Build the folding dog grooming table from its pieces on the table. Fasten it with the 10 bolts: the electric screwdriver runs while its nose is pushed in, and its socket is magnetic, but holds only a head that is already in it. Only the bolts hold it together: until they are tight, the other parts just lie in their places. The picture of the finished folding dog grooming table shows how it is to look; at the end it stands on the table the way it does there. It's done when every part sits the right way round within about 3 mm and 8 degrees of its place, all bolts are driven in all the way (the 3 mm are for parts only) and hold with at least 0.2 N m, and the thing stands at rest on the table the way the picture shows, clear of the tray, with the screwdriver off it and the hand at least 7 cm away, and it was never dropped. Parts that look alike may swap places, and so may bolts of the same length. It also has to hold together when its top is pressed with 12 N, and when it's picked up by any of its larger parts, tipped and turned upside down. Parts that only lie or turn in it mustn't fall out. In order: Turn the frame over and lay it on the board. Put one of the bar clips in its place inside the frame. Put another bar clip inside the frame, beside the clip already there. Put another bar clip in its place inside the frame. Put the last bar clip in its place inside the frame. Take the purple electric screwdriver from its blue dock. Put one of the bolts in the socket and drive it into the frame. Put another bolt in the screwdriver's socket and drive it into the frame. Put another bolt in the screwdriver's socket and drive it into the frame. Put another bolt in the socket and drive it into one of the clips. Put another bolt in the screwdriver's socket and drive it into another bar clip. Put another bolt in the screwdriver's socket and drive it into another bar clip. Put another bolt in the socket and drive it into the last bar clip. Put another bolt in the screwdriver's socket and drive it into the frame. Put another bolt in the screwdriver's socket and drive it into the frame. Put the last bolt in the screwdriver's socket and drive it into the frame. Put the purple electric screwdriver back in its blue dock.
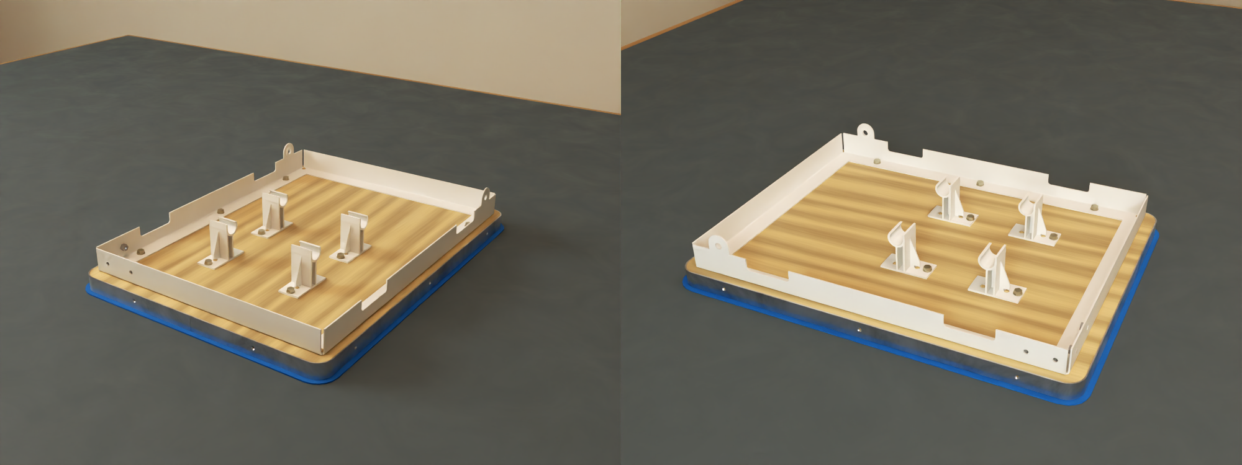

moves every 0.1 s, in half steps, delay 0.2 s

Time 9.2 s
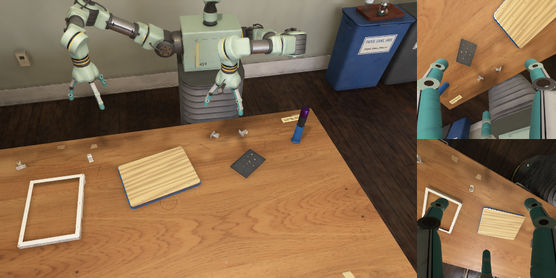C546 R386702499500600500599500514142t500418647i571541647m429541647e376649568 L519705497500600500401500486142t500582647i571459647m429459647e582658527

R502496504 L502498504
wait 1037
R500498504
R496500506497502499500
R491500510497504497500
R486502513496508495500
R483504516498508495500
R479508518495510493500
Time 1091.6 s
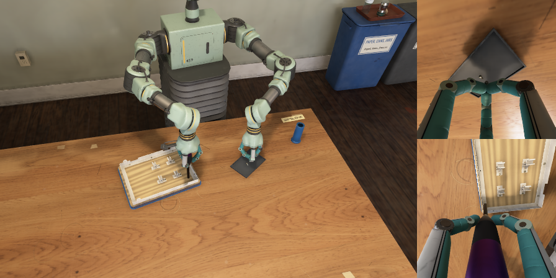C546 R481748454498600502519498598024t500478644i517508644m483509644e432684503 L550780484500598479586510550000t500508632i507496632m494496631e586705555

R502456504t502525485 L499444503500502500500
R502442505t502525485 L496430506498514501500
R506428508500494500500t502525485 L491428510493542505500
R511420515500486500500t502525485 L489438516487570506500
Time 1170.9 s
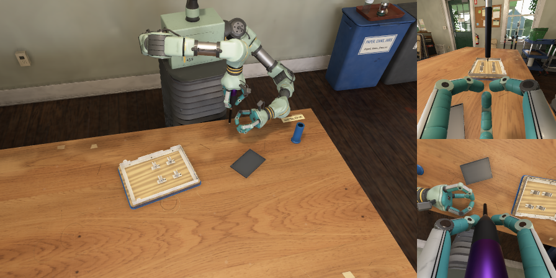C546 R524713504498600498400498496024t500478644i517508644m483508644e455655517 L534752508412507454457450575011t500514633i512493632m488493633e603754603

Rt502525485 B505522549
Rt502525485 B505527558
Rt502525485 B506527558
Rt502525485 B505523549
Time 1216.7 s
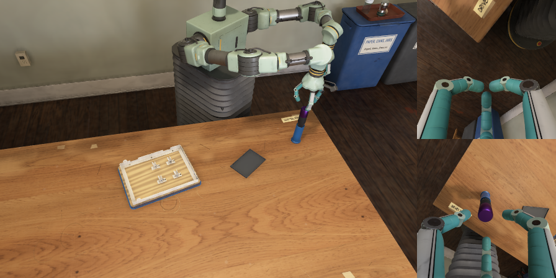C546 R611728523499600497408498461065t500459646i535521646m465520646e541676520 L648745602500600500401500512012t500514633i512493632m488493633e644694672

hold
hold
hold
hold
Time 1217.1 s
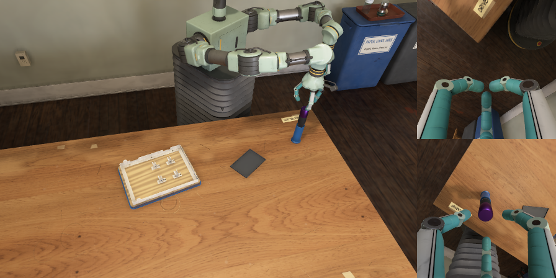C546 R611728523499600497408498461065t500459646i535521646m465520646e541675520 L648745602500600500401500512012t500514633i512493632m488493633e644694672

hold
hold
hold
hold
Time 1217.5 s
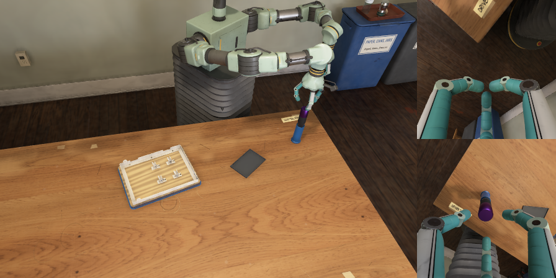C546 R611728523499600497408498461065t500459646i535521646m465520646e541675520 L648745602500600500401500512012t500514633i512493632m488493633e644694672

done
